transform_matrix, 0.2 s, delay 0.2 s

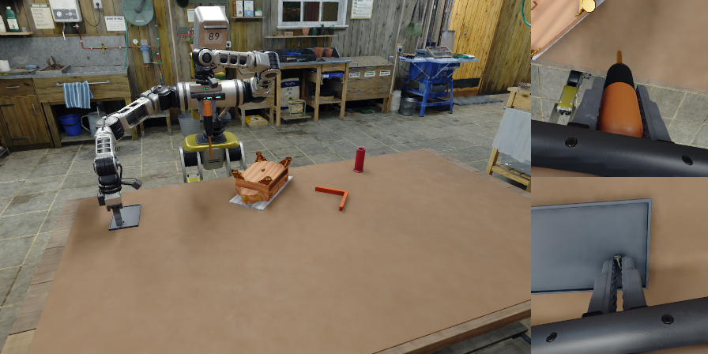R 545 -411 776, 0 0 -100, 99 15 0, 8. L 403 -60 1078, 0 0 -100, 0 -100 0, 33. Base. Camera 1610 -195 1407, -86 25 -44, 29 96 0
right matrix: -0.146 0.989 0.000 0.545 0.989 0.146 0.002 -0.411 0.002 0.000 -1.000 0.776; gripper: 0.008
left matrix: 1.000 -0.001 0.002 0.403 -0.001 -1.000 -0.001 -0.060 0.002 0.001 -1.000 1.078; gripper: 0.033
base: 0.000 0.000 0.000

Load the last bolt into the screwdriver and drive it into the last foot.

right matrix: -0.146 0.989 0.008 0.544 0.989 0.146 0.000 -0.411 -0.002 0.008 -1.000 0.776; gripper: 0.003
left matrix: 1.000 -0.001 0.003 0.402 -0.001 -1.000 -0.001 -0.060 0.003 0.001 -1.000 1.080; gripper: 0.000
